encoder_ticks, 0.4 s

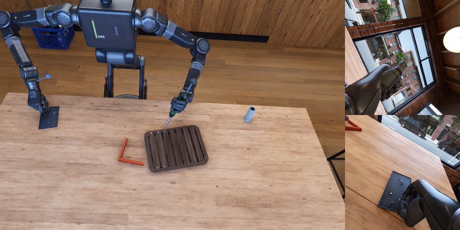R joints 7 83 -40 116 42 -26 54, 370 -348 774, -1 21 -98, 100 6 0, 0, tips 19 41 106, 19 53 107, 7 45 63, -10 43 56, -22 42 51. L joints 5 65 -31 95 55 54 106, 461 348 1022, 33 -80 51, -85 -48 -20, 0, tips 65 -95 79, 21 -37 71, 5 -33 68, -11 -28 62, -28 -39 73. Torso joints 283. Base. Camera 1212 330 1881, -61 3 -79, -2 100 6
2129,2993,1590,3370,2526,1748,2661,0,19,41,106,19,53,107,7,45,63,-10,43,56,-22,42,51,2108,2792,1698,3128,2672,2668,3257,0,65,-95,79,21,-37,71,5,-33,68,-11,-28,62,-28,-39,73,283,0,0,2048

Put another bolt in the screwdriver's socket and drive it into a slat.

2136,3005,1594,3382,2542,1742,2659,0,19,47,102,20,49,105,7,45,62,-10,44,56,-21,42,51,2114,2796,1695,3138,2662,2669,3265,0,64,-95,79,22,-40,67,5,-36,62,-11,-31,58,-28,-39,70,283,0,0,2048
